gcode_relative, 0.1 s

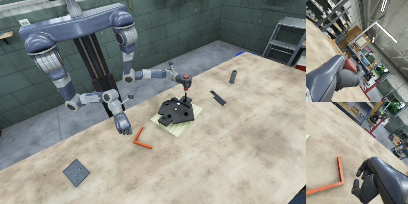R 378 -12 123, 0 1 -100, 100 -7 0, 1, tips 17 35 106, 18 59 108, 6 43 74, -10 41 66, -22 39 59. L 380 417 260, 81 -58 8, -56 -82 -14, 0, tips 37 -64 102, 20 -34 73, 6 -33 73, -9 -29 69, -20 -28 67. Base. Camera 941 -76 829, -67 30 -68, 50 86 -12

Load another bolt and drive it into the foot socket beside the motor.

T1 G91 G1 X1.5 Y-22.6 Z-0.4 A0.1 B0.1 C-4.0 S1.2
T2 G91 G1 X0.0 Y0.0 Z0.0 A0.0 B0.0 C0.0 S0.5
